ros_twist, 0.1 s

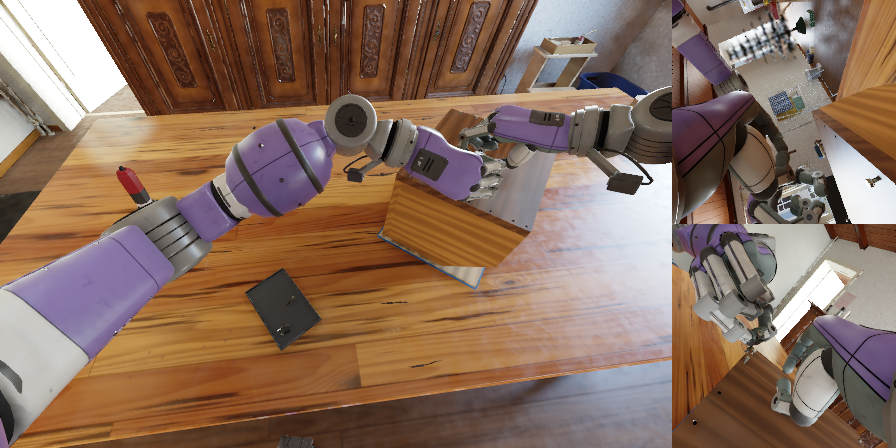R 560 -163 243, 23 42 -88, 28 84 47, 1, tips 18 35 107, 18 59 108, 6 43 74, -10 40 66. L 500 -170 272, 53 -80 -27, 83 56 -2, 0, tips 18 -39 106, 19 -52 108, 6 -44 70, -10 -41 63. Base. Head 8 53. Camera 159 11 548, 60 9 -79, 15 -99 0

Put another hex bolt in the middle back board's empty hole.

right_twist: {linear: {x: -0.005, y: -0.014, z: 0.001}, angular: {x: 0.07, y: 0.12, z: 0.07}}
right_gripper: {position: 0.002}
right_thumb: {thumb_x: 0.000, thumb_y: 0.000, thumb_z: 0.000}
right_index: {index_x: 0.000, index_y: 0.000, index_z: 0.000}
right_middle: {middle_x: 0.000, middle_y: 0.000, middle_z: 0.000}
right_ring: {ring_x: 0.000, ring_y: 0.000, ring_z: 0.000}
left_twist: {linear: {x: 0.004, y: -0.016, z: 0.017}, angular: {x: -0.03, y: -0.12, z: -0.03}}
left_gripper: {position: 0.001}
left_thumb: {thumb_x: 0.000, thumb_y: 0.000, thumb_z: 0.000}
left_index: {index_x: 0.000, index_y: 0.000, index_z: 0.000}
left_middle: {middle_x: 0.000, middle_y: 0.000, middle_z: 0.000}
left_ring: {ring_x: 0.000, ring_y: 0.000, ring_z: 0.000}
cmd_vel: {linear: {x: 0.000, y: 0.000}, angular: {z: 0.00}}
head: {pan: 0.00, tilt: 0.00}
